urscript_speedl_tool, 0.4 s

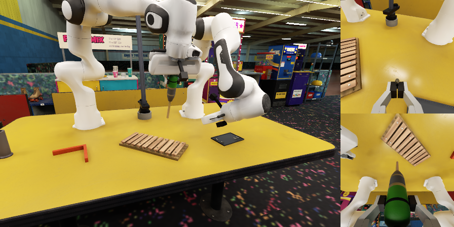R 12 80 690, -12 93 36, -95 0 -30, 36. L 195 276 795, -58 45 67, 75 -1 66, 2. Camera 401, 0 30 95, 100 -1 0

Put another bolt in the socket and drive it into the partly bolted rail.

speedl(in_tool([-0.069, -0.133, -0.079, 0.00, 0.53, 0.00]), a=5) # right
rq_move(255) # right
speedl(in_tool([0.014, -0.017, 0.005, 1.03, 0.34, -0.41]), a=5) # left
rq_move(255) # left
